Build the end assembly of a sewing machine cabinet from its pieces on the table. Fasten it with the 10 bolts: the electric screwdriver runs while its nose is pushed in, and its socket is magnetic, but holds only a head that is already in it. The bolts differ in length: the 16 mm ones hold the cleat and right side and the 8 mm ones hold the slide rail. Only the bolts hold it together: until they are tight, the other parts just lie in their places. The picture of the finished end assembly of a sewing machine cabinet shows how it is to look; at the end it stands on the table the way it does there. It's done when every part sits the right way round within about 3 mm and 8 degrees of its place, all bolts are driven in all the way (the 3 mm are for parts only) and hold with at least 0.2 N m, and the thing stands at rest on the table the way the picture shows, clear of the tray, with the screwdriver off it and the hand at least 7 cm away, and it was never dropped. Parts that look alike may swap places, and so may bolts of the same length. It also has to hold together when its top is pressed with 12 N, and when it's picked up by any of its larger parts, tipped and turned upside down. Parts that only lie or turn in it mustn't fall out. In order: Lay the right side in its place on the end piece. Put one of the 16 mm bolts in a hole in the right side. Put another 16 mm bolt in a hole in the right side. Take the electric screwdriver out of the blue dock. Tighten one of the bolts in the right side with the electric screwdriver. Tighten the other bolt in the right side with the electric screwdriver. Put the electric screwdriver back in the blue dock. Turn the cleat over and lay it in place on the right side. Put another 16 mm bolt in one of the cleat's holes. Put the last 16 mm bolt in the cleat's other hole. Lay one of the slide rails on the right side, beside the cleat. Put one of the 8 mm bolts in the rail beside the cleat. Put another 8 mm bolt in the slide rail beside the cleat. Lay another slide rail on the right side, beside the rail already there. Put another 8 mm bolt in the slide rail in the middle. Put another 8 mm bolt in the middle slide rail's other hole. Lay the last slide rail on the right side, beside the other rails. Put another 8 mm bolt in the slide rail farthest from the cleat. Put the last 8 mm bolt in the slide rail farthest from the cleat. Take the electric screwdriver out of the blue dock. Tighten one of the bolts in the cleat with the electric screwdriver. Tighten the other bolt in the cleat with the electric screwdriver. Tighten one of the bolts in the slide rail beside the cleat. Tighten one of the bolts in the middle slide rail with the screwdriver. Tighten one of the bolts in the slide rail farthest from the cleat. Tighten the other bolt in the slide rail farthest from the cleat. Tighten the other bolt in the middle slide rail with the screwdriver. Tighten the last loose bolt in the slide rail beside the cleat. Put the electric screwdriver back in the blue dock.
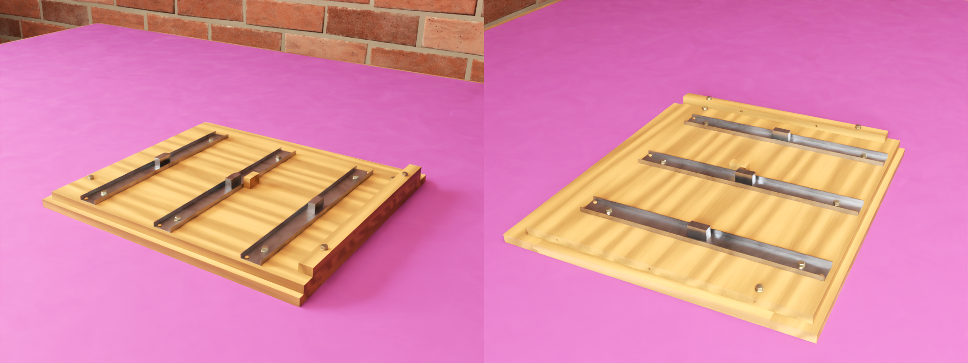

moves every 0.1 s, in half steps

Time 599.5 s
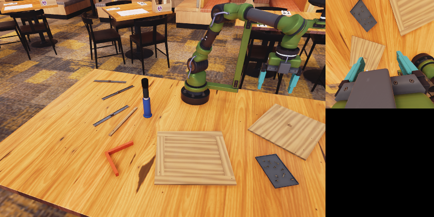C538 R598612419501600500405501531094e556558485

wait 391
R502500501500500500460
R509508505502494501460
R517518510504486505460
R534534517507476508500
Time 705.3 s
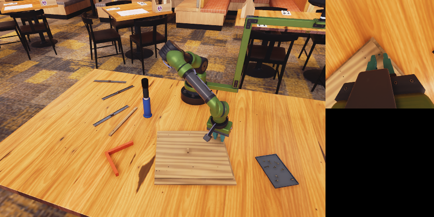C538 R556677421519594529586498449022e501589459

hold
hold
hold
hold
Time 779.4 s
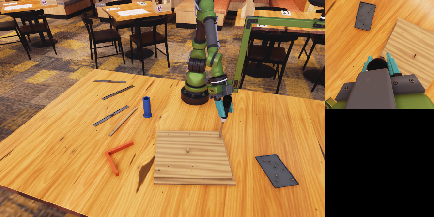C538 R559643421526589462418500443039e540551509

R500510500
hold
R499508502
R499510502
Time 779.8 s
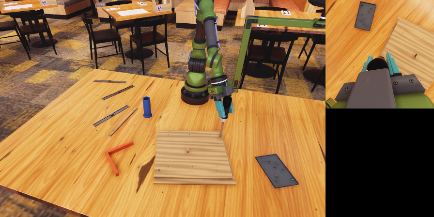C538 R559644421527589462418501443039e540551509

R497510501
R496512502
R501512503
hold
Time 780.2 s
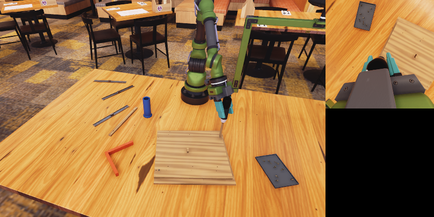C538 R559644421527589462418500443039e540551508

hold
hold
R499508502
hold
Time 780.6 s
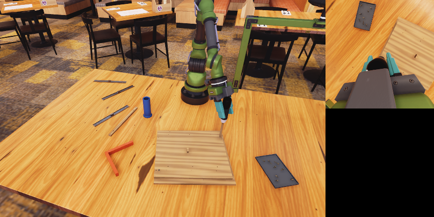C538 R559644421527589462418500443039e540551508

R499508502
hold
R499508502
hold
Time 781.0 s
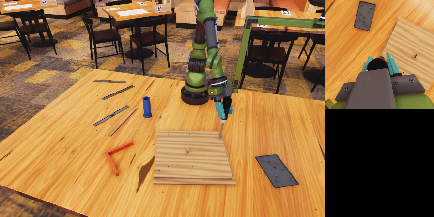C538 R559645421527589462418500443039e540551508

R499510502
hold
hold
hold
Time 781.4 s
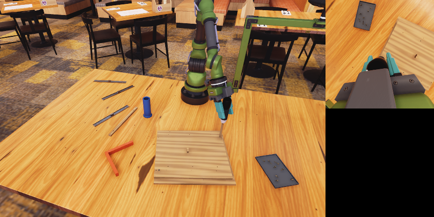C538 R559645421527589462418500443039e540551508

hold
hold
hold
R501508503
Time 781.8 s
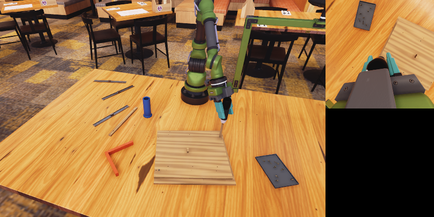C538 R559645421527589462418500443039e540551508

hold
R499510502
hold
hold
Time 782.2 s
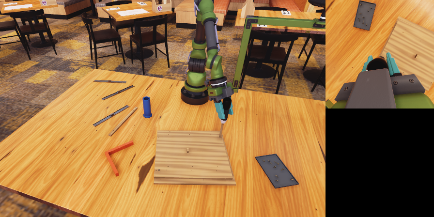C538 R559645421527589462418500443039e540551508

hold
hold
hold
hold
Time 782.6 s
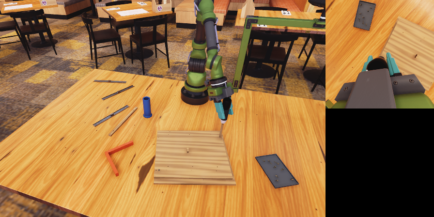C538 R559645421527589462418500443039e540551508

hold
hold
R501508503
hold
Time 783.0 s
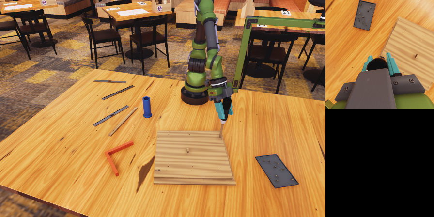C538 R559645421526589462418500443039e540551508

hold
R499508502
hold
R499510502
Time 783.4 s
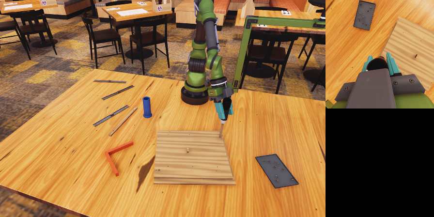C538 R559645421526589462418500443039e540551508

hold
hold
hold
hold
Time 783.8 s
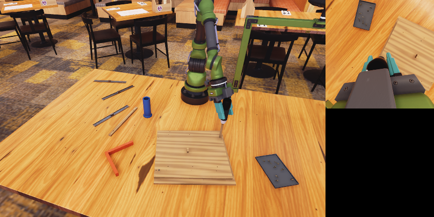C538 R559646421526589462418500443039e540551507

hold
hold
hold
R499508502
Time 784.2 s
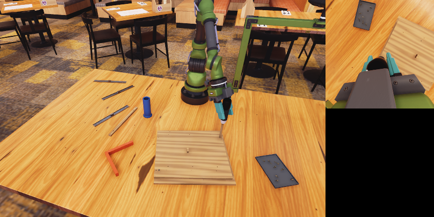C538 R559646421526589462418500443039e540551507

hold
hold
R499508502
hold
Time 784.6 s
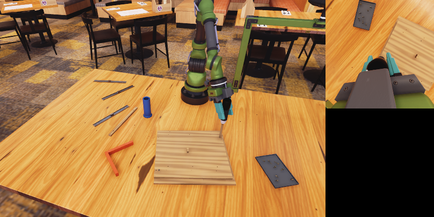C538 R559646421526589462418500443039e540551507

hold
hold
hold
R499508502
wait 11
R499504502
R499500502
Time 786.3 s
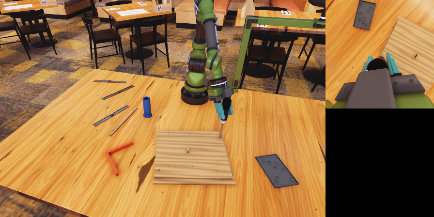C538 R559645421526589462418500443039e540551507

R501498503502496501500
R501496503502490501500
R501494503
R499490502
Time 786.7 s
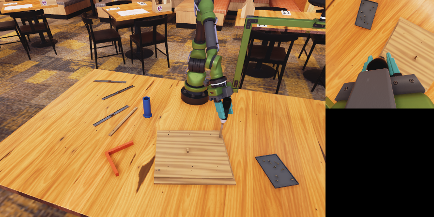C538 R559645421528589464421500439039e540551507

hold
hold
hold
hold
R500498500
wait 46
R500496500
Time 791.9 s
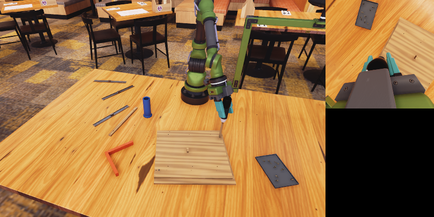C538 R559644421528589464421500439039e540551508

R500492500
R495486501
R483476509
R466466520
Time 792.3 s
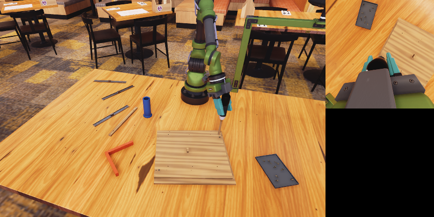C538 R556640423528589464421500439039e541551510

R440462532500504500500
R420462539500506500500
R410462540500506500500
R403462537500504500500
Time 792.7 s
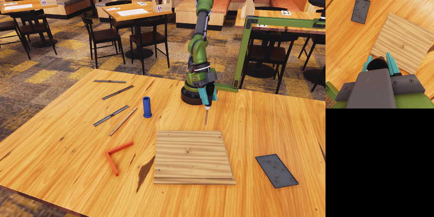C538 R539632431527589462418500442039e544552521

R398462529500506500500
R395464523500506500500
R394468524500506500500
R393472531
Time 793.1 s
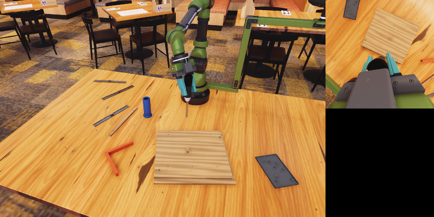C538 R517625436526589461416500446039e543552522

R394474536499506502500
R395478541
R400480549502506501500
R404482555502506501500
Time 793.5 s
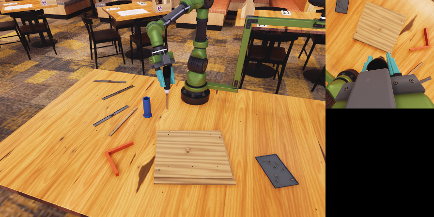C538 R496620446524589460414500449039e540551518

R410482561500506500500
R415484569500506500500
R420486574500506500500
R430490573500504500500
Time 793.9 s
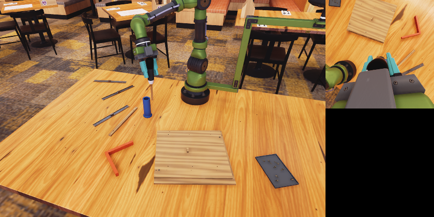C538 R478617461522588459412500452039e537551515

R445496563500504500500
R463506544
R483518522
R493530508
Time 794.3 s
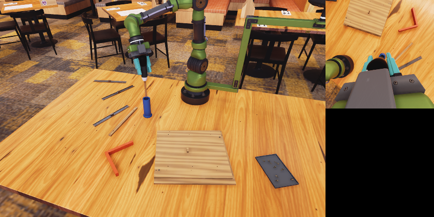C538 R472620469522588459411500454039e533551512

R498546503
R500560500
R500570500
R500572500
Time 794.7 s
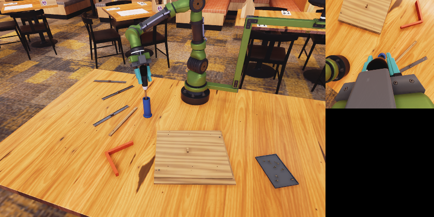C538 R471633469522588459411500454039e530552509

R500564500
R500550500
R502532501
R500514500
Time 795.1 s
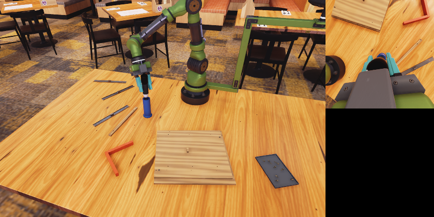C538 R471643469522589459411500454039e526553505

R500504500
hold
hold
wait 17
R500502500
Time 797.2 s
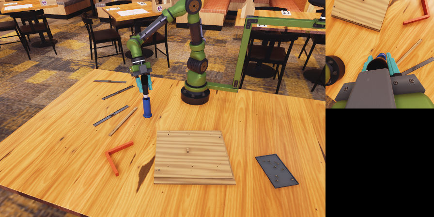C538 R471643469522589459411500454039e525553505

R500506500
R500508500
R502508501
R502510501
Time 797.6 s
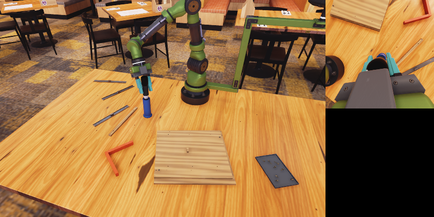C538 R472645469522589459411500454039e525553504

R500510500
R500510500
R499510502
R499508502
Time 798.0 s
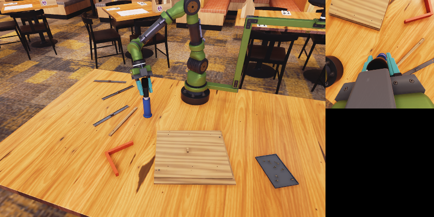C538 R472647469522589459411500454039e523553503

hold
hold
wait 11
R500500500502500501517
hold
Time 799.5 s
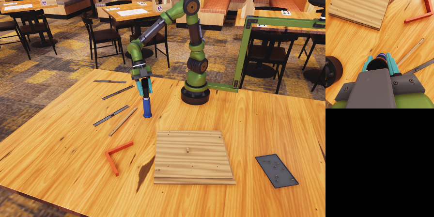C538 R472648469521589459411500454039e523553503

hold
hold
hold
hold
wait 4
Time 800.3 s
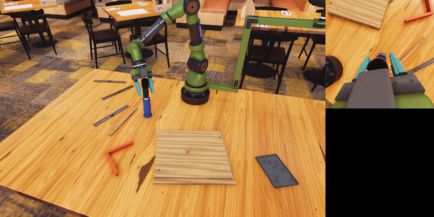C538 R472648469521589459411500454056e523553503

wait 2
R499500502
R498500508
R493500517
R487498527
R480496535
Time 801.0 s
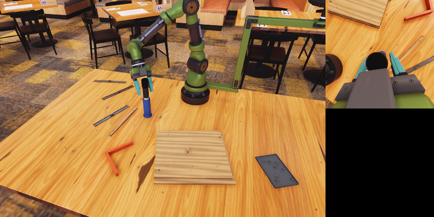C538 R470648472521589459411500454056e523553503

R476496546
R473496551
R475498548
R480498539
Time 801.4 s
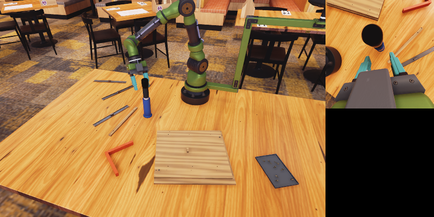C538 R465647482521589459411500454056e519554503

R486498529
R490498517
R496498507
hold
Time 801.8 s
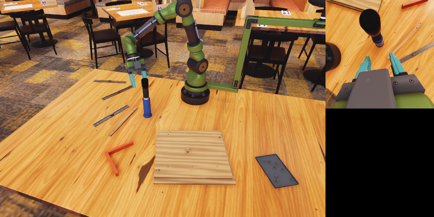C538 R463646486521589459411500454056e517555503

R500500500
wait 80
R500500500500500500470
R499494497503502499500
R497484494505502499500
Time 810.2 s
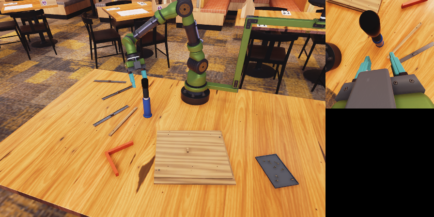C538 R462646486521589460411501454056e517555503

R490466485512502495500
R484450475518504492500
R479438467526506492500
R476434461531508490500
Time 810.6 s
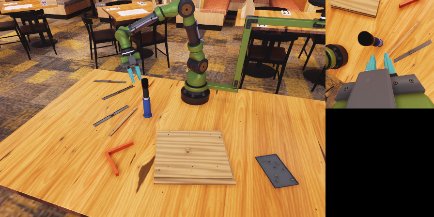C538 R459634481525593473410512458026e518555502

R472450452535510490500
R465476445538514494500
R460506440540516498500
R458532437538518501500
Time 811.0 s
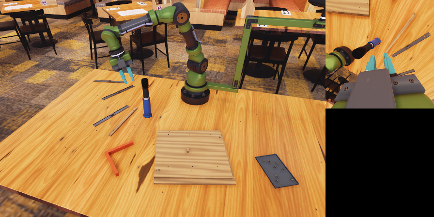C538 R451631469527596498407525474026e511560491

R458552437533520507500
R460566440525522512500
R460572440517524514500
R460576440513526517500
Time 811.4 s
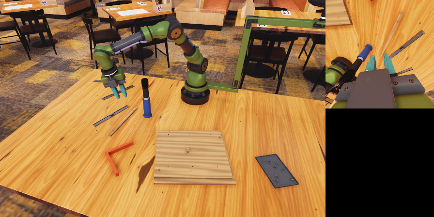C538 R443645456520597511402521494026e504570476

R462578441508528518500
R464580442502530520500
R461580443496534519500
R461582443492538518500
